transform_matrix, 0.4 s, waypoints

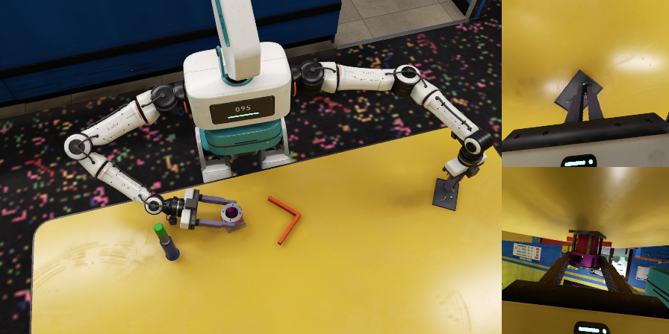R 367 -89 62, 21 95 -23, -98 21 0, 72. L 380 684 28, 0 1 -100, -30 96 1, 11. Base. Camera 1045 -69 1379, -54 5 -84, 16 99 -5
right matrix: -0.048 -0.977 0.205 0.367 -0.225 0.211 0.951 -0.089 -0.973 0.000 -0.230 0.062; gripper: 0.072
left matrix: -0.955 -0.296 -0.001 0.380 -0.296 0.955 0.006 0.684 -0.001 0.006 -1.000 0.028; gripper: 0.011
base: 0.000 0.000 0.000

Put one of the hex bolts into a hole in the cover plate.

right matrix: -0.049 -0.977 0.206 0.367 -0.225 0.211 0.951 -0.089 -0.973 0.000 -0.230 0.062; gripper: 0.065
left matrix: -0.927 -0.374 -0.008 0.380 -0.372 0.924 -0.089 0.635 0.041 -0.080 -0.996 0.060; gripper: 0.000
